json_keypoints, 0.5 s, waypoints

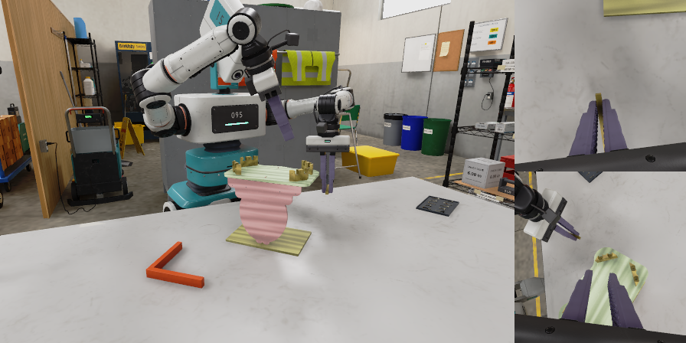R 559 -124 288, 1 47 -88, 79 -55 -29, 26. L 505 102 79, 10 -5 -99, -80 -60 -5, 9. Base. Camera 1147 -659 409, -77 58 -27, 60 80 0
{"right": {"points": [557.8, -181.0, 393.3, 540.4, -111.6, 294.3, 576.9, -136.8, 281.0]}, "left": {"points": [492.5, 107.7, 198.6, 493.3, 93.0, 78.6, 516.5, 110.5, 80.2]}, "base": [0.0, 0.0, 0.000]}

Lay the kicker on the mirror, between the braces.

{"right": {"points": [493.2, -161.4, 434.1, 482.2, -69.0, 354.9, 497.2, -102.7, 327.0]}, "left": {"points": [455.3, 102.9, 257.0, 475.5, 73.5, 142.0, 494.9, 75.5, 146.7]}}
